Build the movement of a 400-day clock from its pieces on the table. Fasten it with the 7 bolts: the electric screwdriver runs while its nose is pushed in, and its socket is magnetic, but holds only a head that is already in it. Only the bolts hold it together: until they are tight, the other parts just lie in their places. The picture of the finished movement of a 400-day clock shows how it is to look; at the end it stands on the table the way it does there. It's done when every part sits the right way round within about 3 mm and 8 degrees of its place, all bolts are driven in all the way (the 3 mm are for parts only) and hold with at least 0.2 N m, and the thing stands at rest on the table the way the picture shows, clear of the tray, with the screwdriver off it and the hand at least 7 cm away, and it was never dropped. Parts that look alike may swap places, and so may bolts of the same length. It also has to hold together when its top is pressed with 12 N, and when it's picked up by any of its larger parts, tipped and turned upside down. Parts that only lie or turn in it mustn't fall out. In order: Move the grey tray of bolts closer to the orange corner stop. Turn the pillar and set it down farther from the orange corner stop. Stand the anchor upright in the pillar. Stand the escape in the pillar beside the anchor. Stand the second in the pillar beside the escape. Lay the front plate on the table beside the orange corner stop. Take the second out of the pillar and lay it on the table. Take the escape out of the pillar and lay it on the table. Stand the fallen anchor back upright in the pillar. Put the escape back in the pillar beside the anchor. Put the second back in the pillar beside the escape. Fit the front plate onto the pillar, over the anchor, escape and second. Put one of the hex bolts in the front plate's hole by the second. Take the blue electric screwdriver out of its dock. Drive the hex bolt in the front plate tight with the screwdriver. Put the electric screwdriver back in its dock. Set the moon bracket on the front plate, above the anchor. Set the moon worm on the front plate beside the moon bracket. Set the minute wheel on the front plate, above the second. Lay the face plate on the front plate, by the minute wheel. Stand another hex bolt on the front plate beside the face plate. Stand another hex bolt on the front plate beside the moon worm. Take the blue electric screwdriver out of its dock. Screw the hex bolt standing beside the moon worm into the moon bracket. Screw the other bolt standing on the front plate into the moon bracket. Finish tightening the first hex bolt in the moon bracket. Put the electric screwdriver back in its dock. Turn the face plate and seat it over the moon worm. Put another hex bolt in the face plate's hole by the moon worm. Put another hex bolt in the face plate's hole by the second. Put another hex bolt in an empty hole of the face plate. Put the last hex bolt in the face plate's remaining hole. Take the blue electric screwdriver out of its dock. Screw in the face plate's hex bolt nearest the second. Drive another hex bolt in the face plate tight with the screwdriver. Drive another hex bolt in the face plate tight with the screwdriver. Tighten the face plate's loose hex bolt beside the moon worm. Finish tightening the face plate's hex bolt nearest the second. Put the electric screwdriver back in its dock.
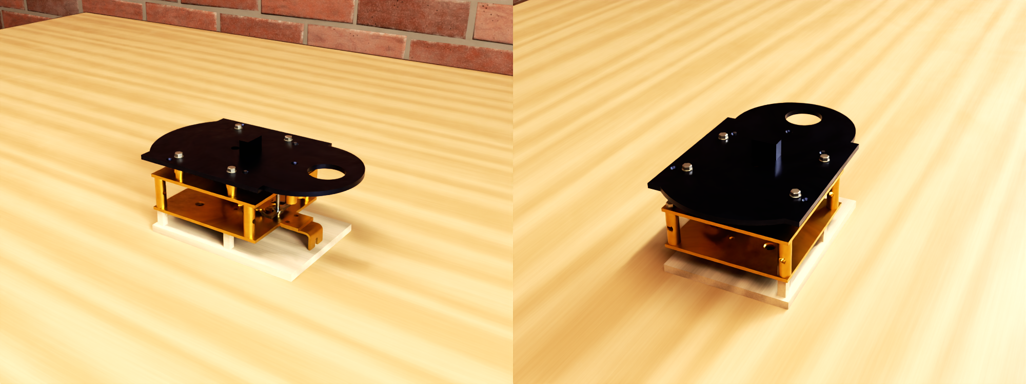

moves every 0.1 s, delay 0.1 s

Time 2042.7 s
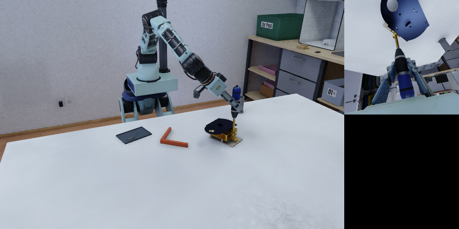C525 R570617524568570521471499596034e483537581

R500505500
hold
R500505500
hold
hold
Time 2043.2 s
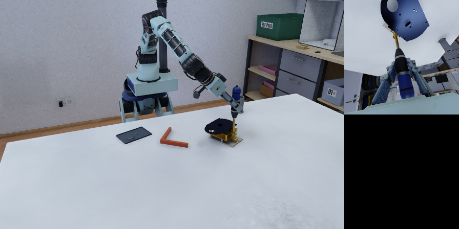C525 R570617524568570521471499596034e482537580

hold
hold
Re490504495
hold
hold
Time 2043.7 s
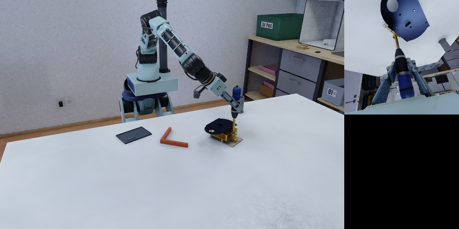C525 R570617524568571521471500596034e481537580

R500502500
R500499500
R500497500
R500496500
R500492501
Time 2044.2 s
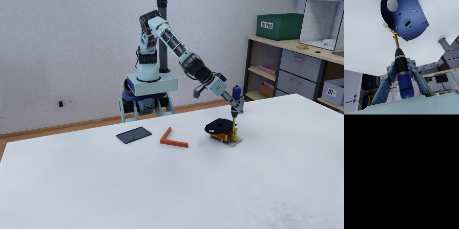C525 R570617524568570521471499596034e480537580

R500488501
R500488500
R500493500
R500496500
hold
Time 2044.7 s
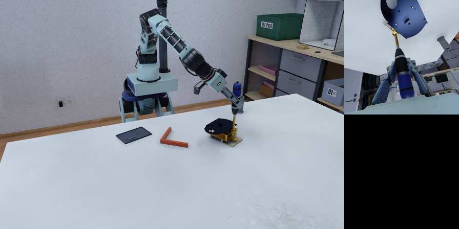C525 R570613524568571521471499596034e480536581

hold
hold
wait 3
R500501501
R501503501
R503505501
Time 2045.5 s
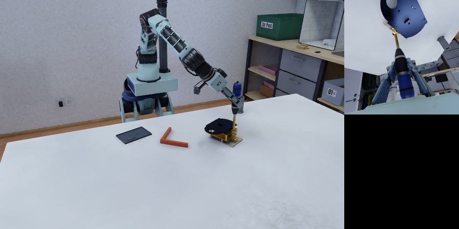C525 R570613524568571521471499596034e480536581

R504505501
R504503500
R502501499
R501500498
R501499498
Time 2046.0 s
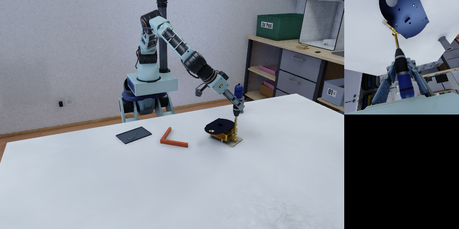C525 R572615524568570521471499596034e481537580

hold
hold
hold
hold
hold
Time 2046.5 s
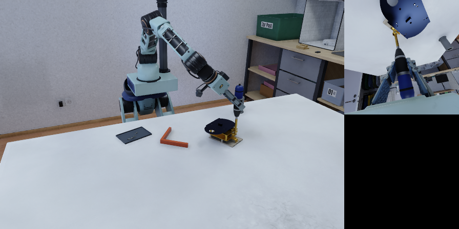C525 R572615524568571521471499596034e481538580

hold
hold
hold
hold
hold
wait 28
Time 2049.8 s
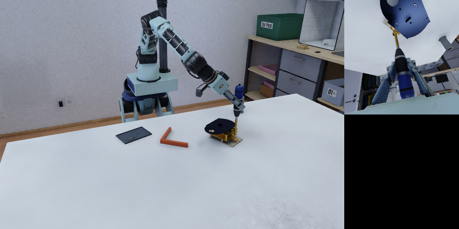C525 R572615524568571521471499596034e481538580

R499498500
R497497500
R496495500
R495495500
R495495500501500500500
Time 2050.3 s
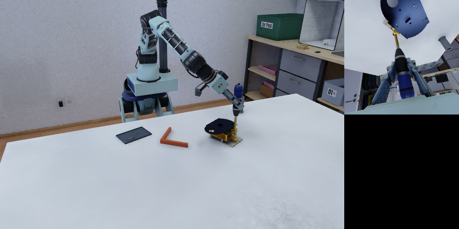C525 R571614523568570521471499596034e481537580

R496496500
R497497500
hold
hold
hold
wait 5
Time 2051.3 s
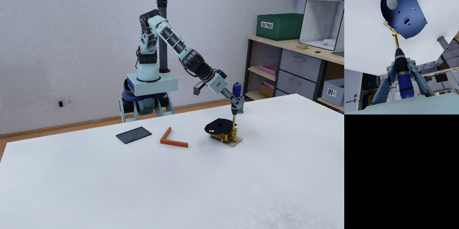C525 R570613523568570522471498596034e480537580

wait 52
R500501500
R500503500
R500504500
R499503501
R499502501
hold
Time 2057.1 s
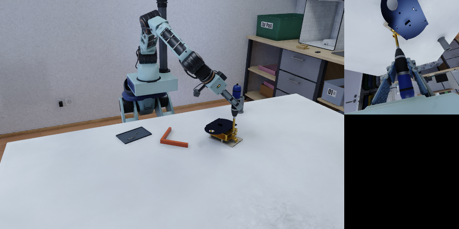C525 R570615523568570522471498596034e480537580

R500499500
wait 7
R500500500
R500502500
R500502500
hold
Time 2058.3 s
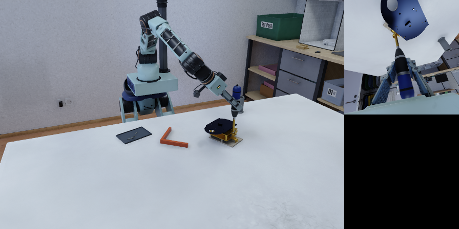C525 R570616523568570522471498596034e480538579

hold
hold
hold
hold
hold
R500501501
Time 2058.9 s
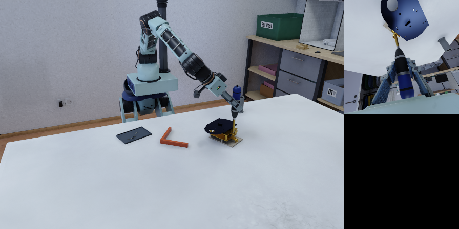C525 R570616523568570522471498596034e480538579

R500504501
R500505500
R500506500
R500505500
hold
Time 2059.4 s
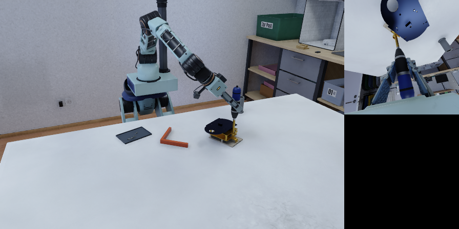C525 R570617524568570522471499596034e480538579

R500505500
hold
R500505500
R500505500
hold
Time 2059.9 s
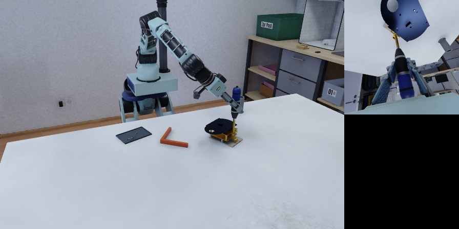C525 R570618524568570522471499596034e480538579

R500505500
hold
hold
Re494504496
hold
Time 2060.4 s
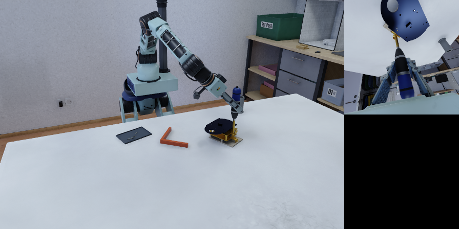C525 R570618524568570522471499596034e480539579

hold
R500505500
R500506501
R500507501
R500507500
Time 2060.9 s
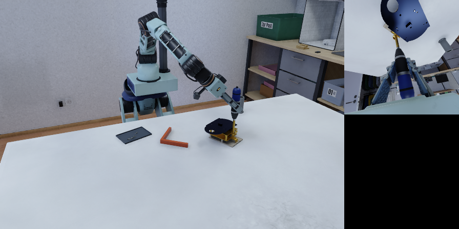C525 R570618523568570521471499596034e479539578

R500507500
R500508500
hold
hold
hold
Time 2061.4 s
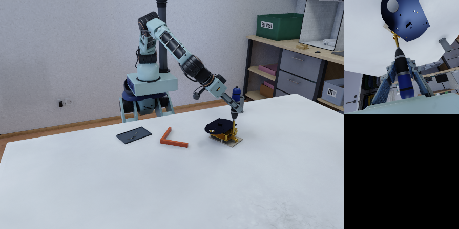C525 R570618523568570522471499596034e478539578

hold
hold
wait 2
Re495505496
hold
R500504500
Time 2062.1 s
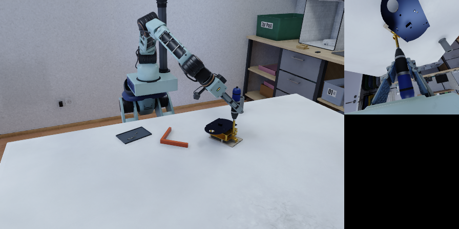C525 R570618524568570521471499596034e478540578

R500499500
R500496501
R500496501
R500493500
R500489500
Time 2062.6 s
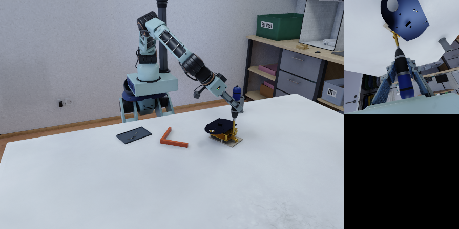C525 R570617524568571521471499596034e477539578

R500489500
R499494500
hold
hold
hold
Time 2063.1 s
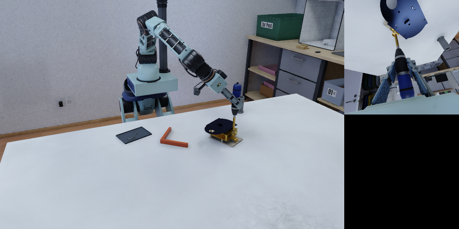C525 R570614524568570522471498596034e477538579

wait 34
R501498501
R502498503
R503498504
R503498504
R503498504
R502498503
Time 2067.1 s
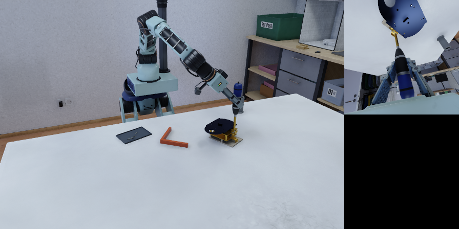C525 R571613525568570522471498596034e478537579

R501498502
hold
hold
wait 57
R500500500
R500502500
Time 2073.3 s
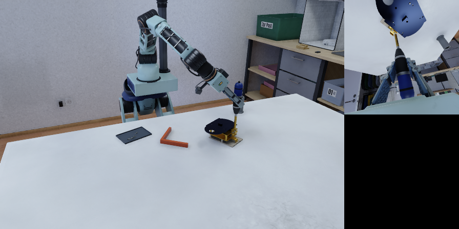C525 R572613526568570522471498596034e478537580

R500505500
R499505500
R499503499
hold
R500500500
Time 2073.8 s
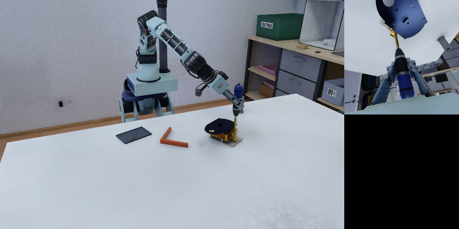C525 R572615526568570522471498596034e478538579

hold
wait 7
R500501500
R500502500
hold
hold
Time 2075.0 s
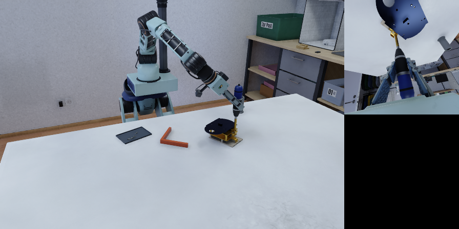C525 R572616526568570522471498596034e478538579

hold
hold
hold
hold
hold
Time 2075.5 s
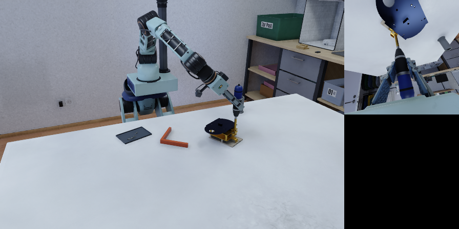C525 R572616526568570522471498596034e478538579

R500501500
R500502500
R500503500
R500504500
R500504500
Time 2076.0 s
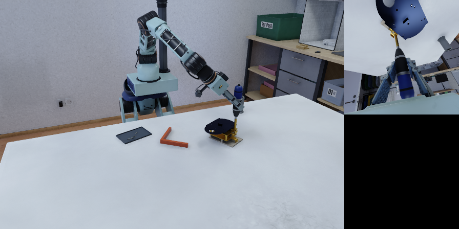C525 R572616526568570522471498596034e478538579

hold
R500504500
R500504500
R500503500
R500504500
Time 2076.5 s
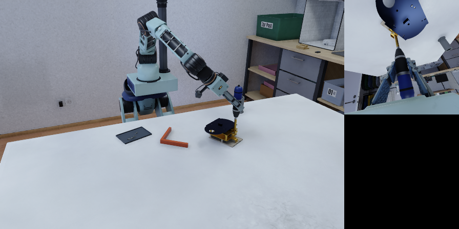C525 R572617526568570522471498596034e478539578

hold
hold
hold
hold
hold
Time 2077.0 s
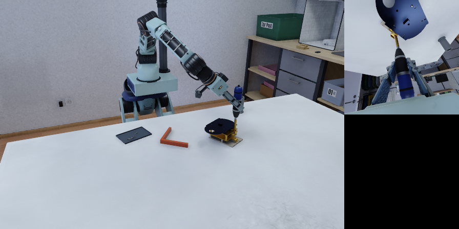C525 R572617526568570522471498596034e478539578

Re495503497
hold
hold
R500505500
R500505500
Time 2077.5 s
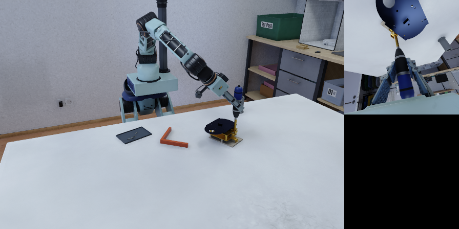C525 R572617526568570522471498596034e477540577

R500506500
R500506500
R500506500
R500506500
R500507500
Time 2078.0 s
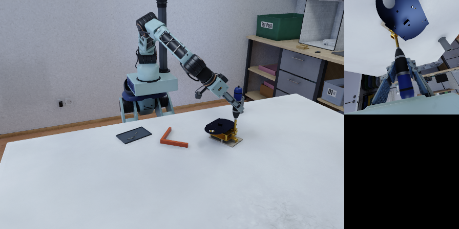C525 R572618526568570522471498596034e476540577

hold
R500507500
hold
R500508500
hold
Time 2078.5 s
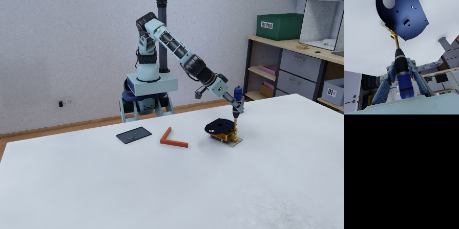C525 R572618526568570522471499596034e476540577

hold
hold
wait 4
Re494506495
R501507500
R500503500
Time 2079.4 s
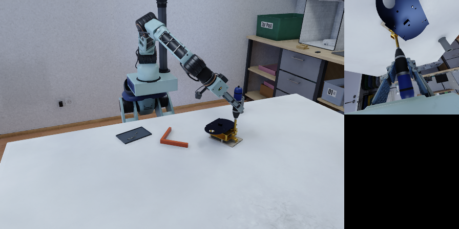C525 R572618526568570521471499596034e476541577

R500498500
R500495500
R500495500
R500492501
R500488501
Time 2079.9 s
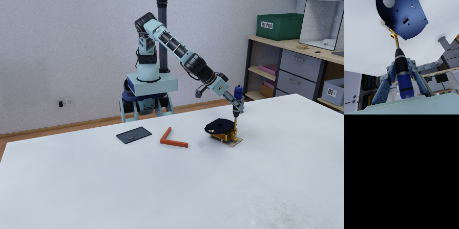C525 R572617525568570522471498596034e475540577

R500489501
R500494500
R500496500
hold
hold
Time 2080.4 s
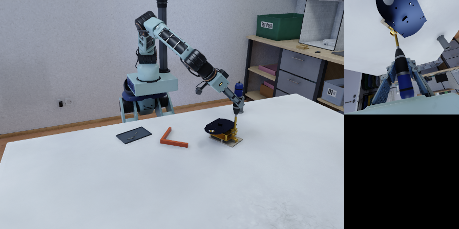C525 R572614526568570522471498596034e475539578

hold
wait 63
R500498500
R500494503500499500500
R502488508500498500500
R504480516499496501500
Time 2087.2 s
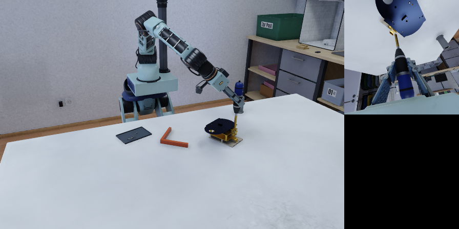C525 R572612527567570522470498595034e475538578

R506473523499494501500
R509469530499493501500
R510468534500492502500
R512468539500490502500
R512470541499489501500
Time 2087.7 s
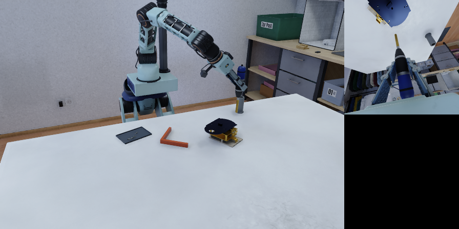C525 R577597541562573529459499591034e477530585

R512475543500489501500
R513479543500489501500
R515483545500489501500
R515487547500489500500
R515492547501488500500
